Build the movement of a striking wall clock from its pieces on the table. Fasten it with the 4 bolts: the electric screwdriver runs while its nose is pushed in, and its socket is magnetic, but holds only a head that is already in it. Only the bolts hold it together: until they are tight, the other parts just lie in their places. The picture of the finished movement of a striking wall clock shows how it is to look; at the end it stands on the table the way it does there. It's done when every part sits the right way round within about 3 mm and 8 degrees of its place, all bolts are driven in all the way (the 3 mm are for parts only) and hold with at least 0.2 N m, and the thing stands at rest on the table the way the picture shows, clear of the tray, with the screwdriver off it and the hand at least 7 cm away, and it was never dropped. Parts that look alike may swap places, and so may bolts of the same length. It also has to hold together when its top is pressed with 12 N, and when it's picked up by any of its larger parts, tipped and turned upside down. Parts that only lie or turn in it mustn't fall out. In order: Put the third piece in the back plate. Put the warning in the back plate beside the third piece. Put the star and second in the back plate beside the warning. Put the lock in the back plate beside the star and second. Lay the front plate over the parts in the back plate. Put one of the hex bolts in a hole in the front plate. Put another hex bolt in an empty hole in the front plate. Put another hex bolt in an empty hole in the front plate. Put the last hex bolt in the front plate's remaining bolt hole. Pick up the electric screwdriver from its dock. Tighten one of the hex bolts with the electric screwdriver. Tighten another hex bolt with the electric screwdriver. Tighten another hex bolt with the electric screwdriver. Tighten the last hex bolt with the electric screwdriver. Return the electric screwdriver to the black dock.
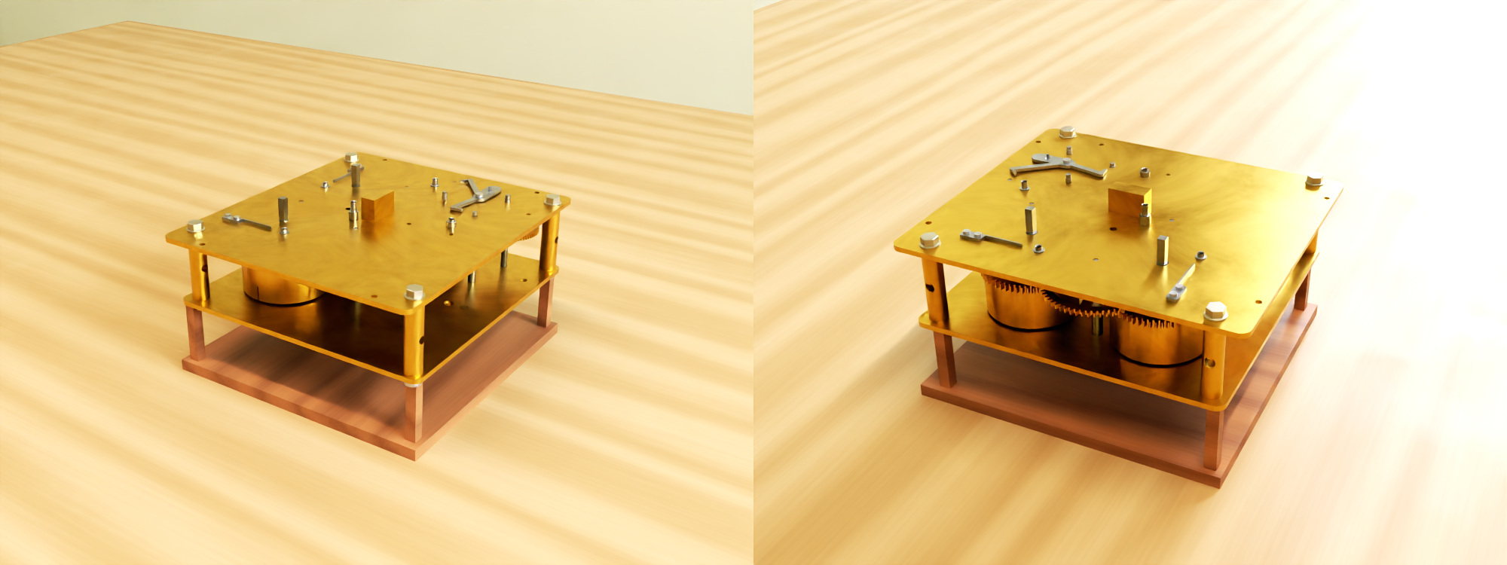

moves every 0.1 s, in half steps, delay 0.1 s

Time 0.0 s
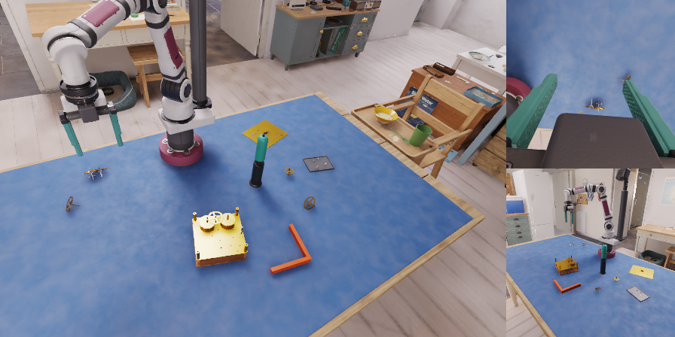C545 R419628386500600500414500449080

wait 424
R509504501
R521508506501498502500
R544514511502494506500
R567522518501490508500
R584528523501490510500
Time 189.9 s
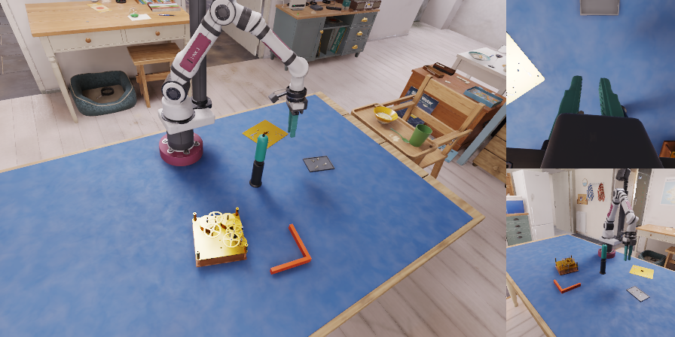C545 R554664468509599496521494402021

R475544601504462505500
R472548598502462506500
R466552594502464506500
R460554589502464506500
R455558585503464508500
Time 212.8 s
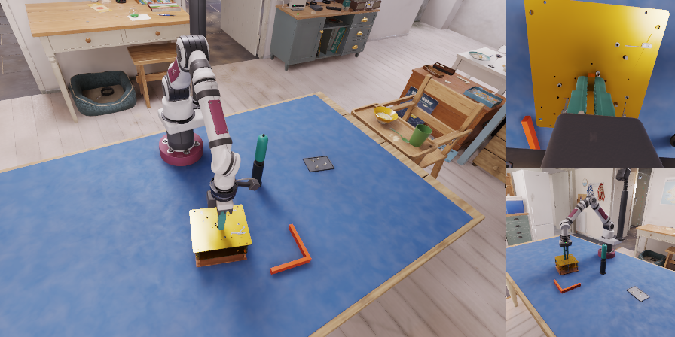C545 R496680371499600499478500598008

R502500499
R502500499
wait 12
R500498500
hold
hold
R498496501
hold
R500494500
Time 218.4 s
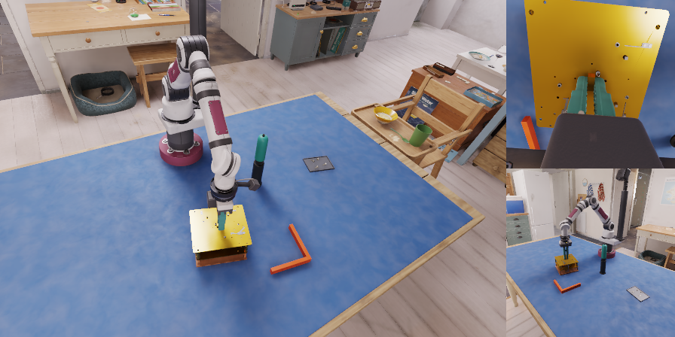C545 R496681371499600500478500598008

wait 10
R502500499500500500500
R502498499
hold
hold
R502496499
hold
R502494499
hold
R500494500
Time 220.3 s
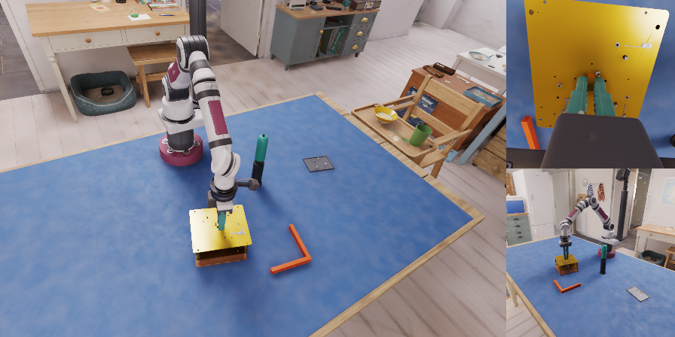C545 R496680371499600500478500598008

R500494500500500500500
R500496500
hold
R500500500
hold
R502500499
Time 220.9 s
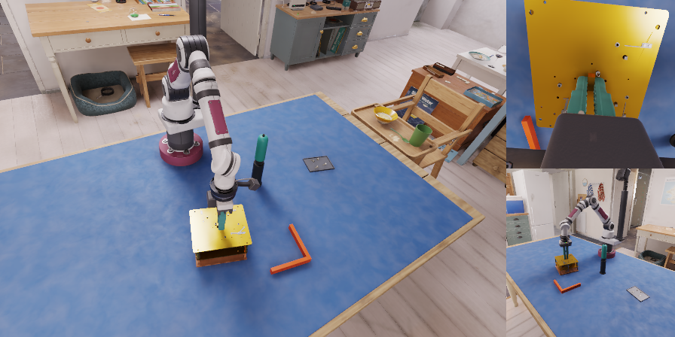C545 R496680371499600500478500598008

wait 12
R500498500
hold
hold
R497496499500502500500
hold
R500494500
hold
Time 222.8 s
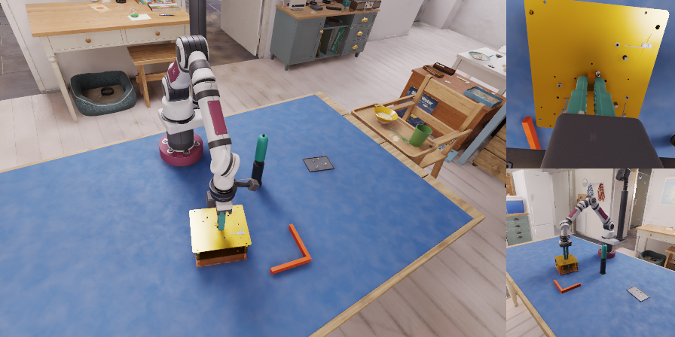C545 R496680371499600500479500598008

hold
R502496499
hold
R500498500
R500500500500500500500
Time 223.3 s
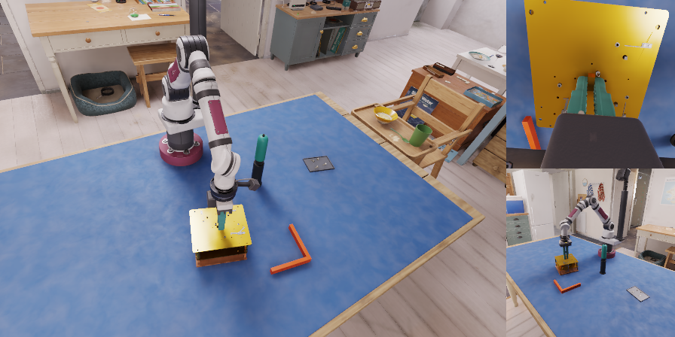C545 R496680371499600500479500598008

hold
R500500500
hold
hold
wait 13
R498496501
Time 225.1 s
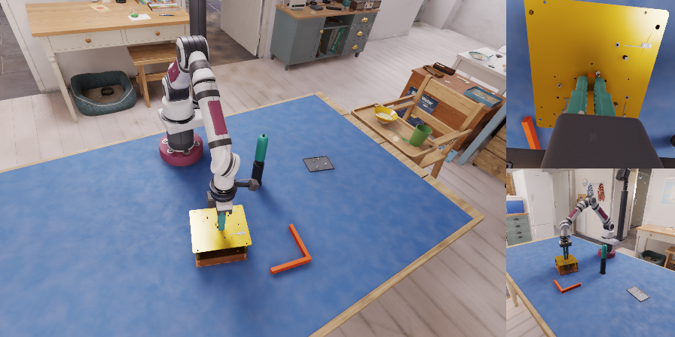C545 R496681371499600500479500598008

hold
R500494500
hold
hold
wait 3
R502500499
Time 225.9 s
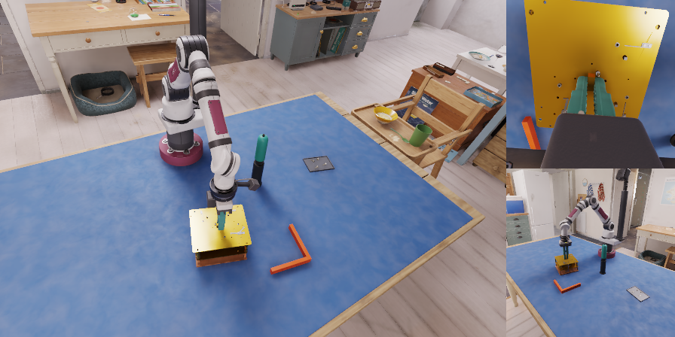C545 R496680371499600500479500598008

hold
R500498500
R500498500
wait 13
R502498499
R502496499
hold
R502494499
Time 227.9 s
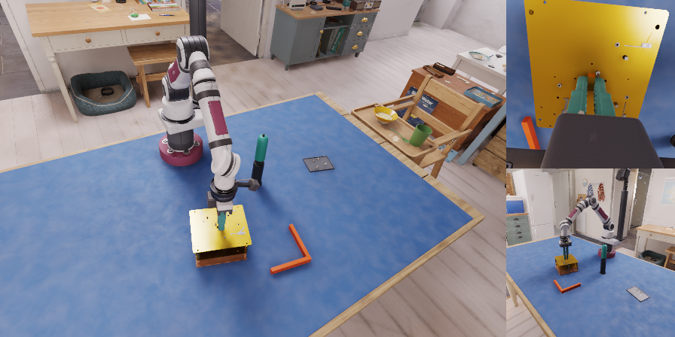C545 R496681371499600500479500598008

hold
R502494499
hold
R500496500
hold
R500498500
R500500500
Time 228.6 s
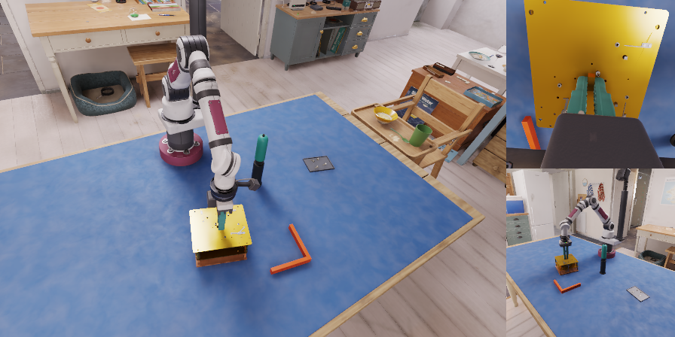C545 R496680371499600500479500598008

hold
hold
R500498500
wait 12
R499498498
hold
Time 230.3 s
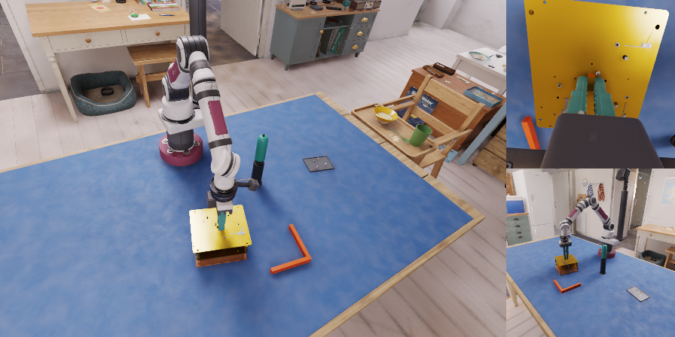C545 R496681371499600500479500598008

R500496500
hold
R500494500
hold
hold
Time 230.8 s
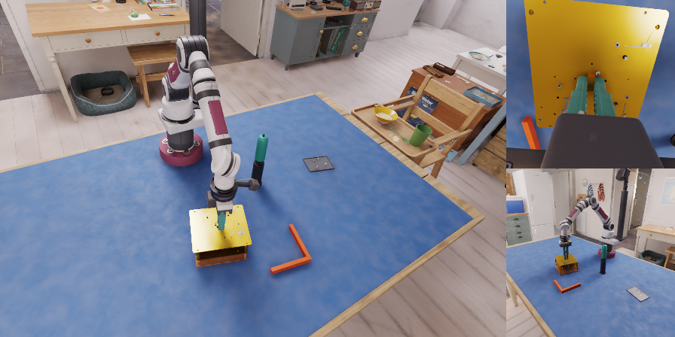C545 R496680371499600500479500598008

R500496500500498500500
R502498499
hold
R500500500
R499500498
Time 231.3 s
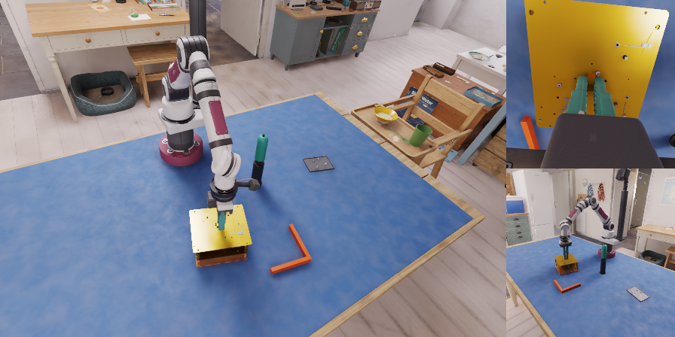C545 R496681371499600500478500598008

R500500500
hold
hold
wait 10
R500498500
R502498499
